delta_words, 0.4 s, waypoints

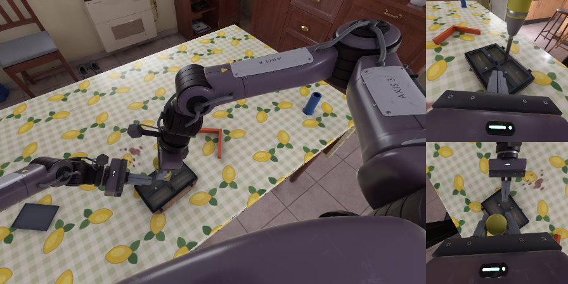R -147 511 266, -41 91 -8, -19 0 98, 37. L -219 637 285, 88 46 8, 9 1 -100, 1. Base. Head -20 55. Camera 676, 0 82 57, 100 0 0

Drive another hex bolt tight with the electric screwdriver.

R right 1 down 4 cw 1 close 37 L left 1 down 2 near 1 tipleft 1 open 5 B500500500
